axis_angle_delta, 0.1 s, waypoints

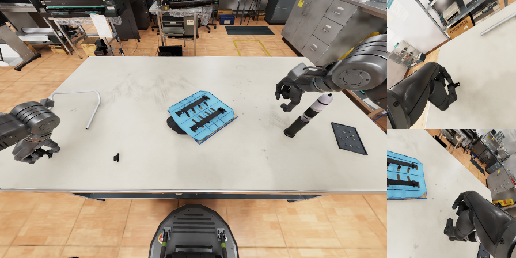R 499 -298 933, 0 0 -100, 100 0 0, 16, tips 17 26 106, 17 69 108, 6 43 74, -10 40 66, -21 39 60. L 364 562 788, -2 7 -100, 34 -94 -7, 0, tips 17 -35 106, 19 -54 108, 7 -44 66, -10 -41 59, -22 -41 53. Base. Camera 156 2 1251, 59 1 -81, 1 -100 0

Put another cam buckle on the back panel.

right position: 0.0 0.0 0.0; rotation: -0.92 -0.39 0.00 0.5; gripper: 1.6; thumb: 0.0 0.0 0.0; middle: 0.0 0.0 -0.1; ring: 0.0 0.0 -0.1; little: -0.1 0.1 -0.1
left position: 2.5 -2.1 1.2; rotation: -0.01 0.01 -1.00 8.1; gripper: 0.1; thumb: 0.0 -0.3 -0.1; index: 0.1 0.2 -0.2; middle: 0.0 0.0 0.0; ring: 0.1 0.0 0.0; little: 0.0 0.0 0.0
base: 0.0 0.0 0.0
